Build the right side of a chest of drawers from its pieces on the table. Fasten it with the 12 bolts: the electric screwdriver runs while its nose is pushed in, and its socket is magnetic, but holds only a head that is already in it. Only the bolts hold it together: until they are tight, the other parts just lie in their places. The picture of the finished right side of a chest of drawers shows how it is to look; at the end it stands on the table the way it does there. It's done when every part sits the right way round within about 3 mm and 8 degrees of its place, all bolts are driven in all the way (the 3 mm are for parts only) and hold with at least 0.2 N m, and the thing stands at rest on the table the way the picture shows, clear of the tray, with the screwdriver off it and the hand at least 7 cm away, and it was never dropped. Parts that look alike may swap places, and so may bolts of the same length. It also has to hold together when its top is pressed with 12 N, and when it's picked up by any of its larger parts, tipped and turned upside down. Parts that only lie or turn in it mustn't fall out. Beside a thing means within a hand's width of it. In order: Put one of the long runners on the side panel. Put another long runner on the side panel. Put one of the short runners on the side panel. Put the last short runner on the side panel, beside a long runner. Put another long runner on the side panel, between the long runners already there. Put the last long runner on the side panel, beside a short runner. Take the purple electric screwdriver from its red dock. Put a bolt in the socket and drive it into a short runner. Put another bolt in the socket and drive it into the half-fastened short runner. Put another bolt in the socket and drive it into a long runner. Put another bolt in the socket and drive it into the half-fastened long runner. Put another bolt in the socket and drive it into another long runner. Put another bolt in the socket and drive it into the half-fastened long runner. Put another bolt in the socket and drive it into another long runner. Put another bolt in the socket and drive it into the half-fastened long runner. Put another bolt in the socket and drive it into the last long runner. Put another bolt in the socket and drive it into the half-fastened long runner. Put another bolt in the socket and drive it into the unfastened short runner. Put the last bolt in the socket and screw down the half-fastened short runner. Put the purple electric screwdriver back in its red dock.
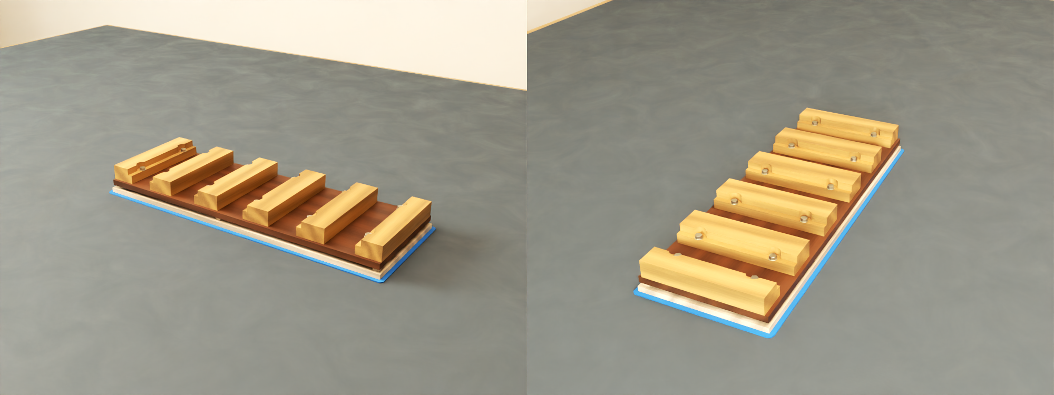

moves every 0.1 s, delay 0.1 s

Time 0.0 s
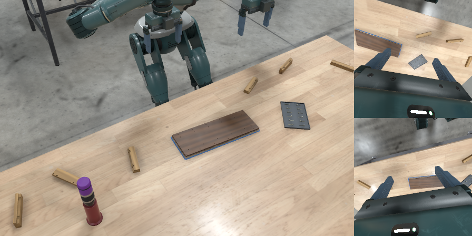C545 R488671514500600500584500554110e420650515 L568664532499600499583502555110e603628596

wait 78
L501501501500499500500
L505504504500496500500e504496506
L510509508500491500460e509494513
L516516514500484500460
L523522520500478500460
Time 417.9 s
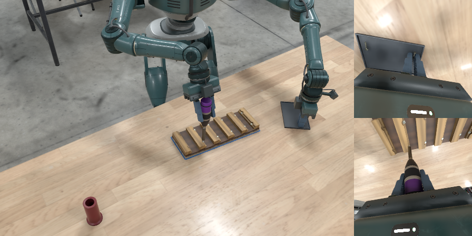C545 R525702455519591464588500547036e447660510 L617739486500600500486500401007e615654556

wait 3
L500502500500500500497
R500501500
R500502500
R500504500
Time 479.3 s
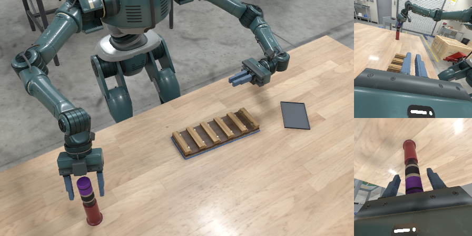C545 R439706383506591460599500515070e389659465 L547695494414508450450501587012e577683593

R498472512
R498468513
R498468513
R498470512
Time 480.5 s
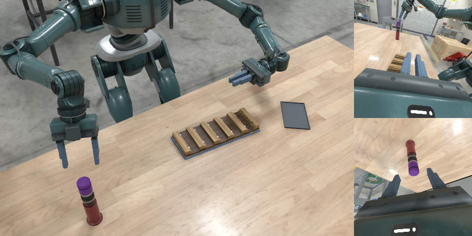C545 R438684393506591460599500515070e382652467 L547695494414508450450501587012e577683593

hold
hold
hold
hold
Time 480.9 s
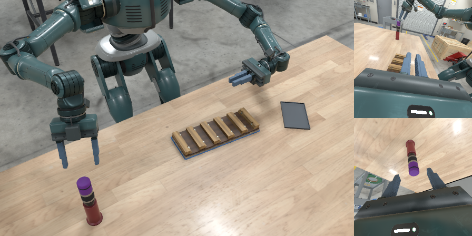C545 R438685393506591460599500515070e382652467 L547695494414508450450501587012e577683593

hold
hold
hold
hold
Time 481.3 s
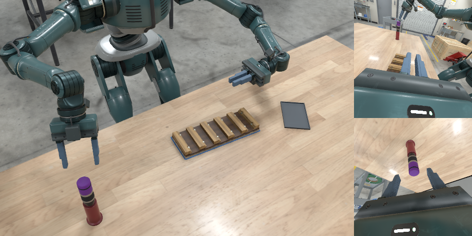C545 R438685393506591460599500515070e382652467 L547695494414508450450501587012e577683593

done
